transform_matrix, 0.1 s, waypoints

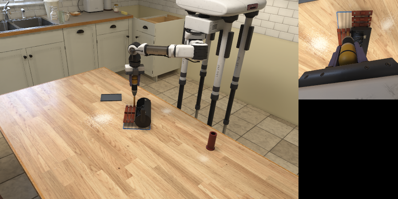R 695 -67 208, 0 0 -100, -86 51 0, 36. Base. Camera 1571 998 891, -60 -63 -50, -74 67 4
matrix: -0.509 -0.860 -0.002 0.695 -0.860 0.509 -0.002 -0.067 0.003 0.000 -1.000 0.208; gripper: 0.036
base: 0.000 0.000 0.000

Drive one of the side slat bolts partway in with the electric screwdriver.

matrix: -0.510 -0.860 0.004 0.696 -0.860 0.510 -0.002 -0.067 0.000 -0.005 -1.000 0.209; gripper: 0.000
base: 0.000 0.001 0.000
